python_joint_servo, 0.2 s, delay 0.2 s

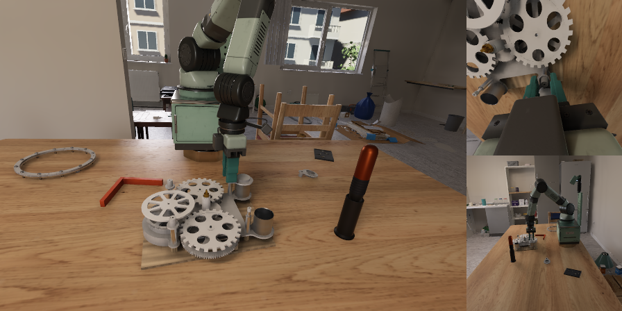R joints -34 46 -27 125 60 23 38, 374 43 856, 0 1 -100, -99 -13 -1, 26. Camera 930 -52 1158, -90 16 -40, 15 99 6
arm.servo_j([-0.590, 0.801, -0.475, 2.189, 1.050, 0.394, 0.671])
arm.gripper.move(0.026)

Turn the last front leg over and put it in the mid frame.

arm.servo_j([-0.743, 0.757, -0.586, 2.205, 0.909, 0.431, 0.688])
arm.gripper.move(0.066)
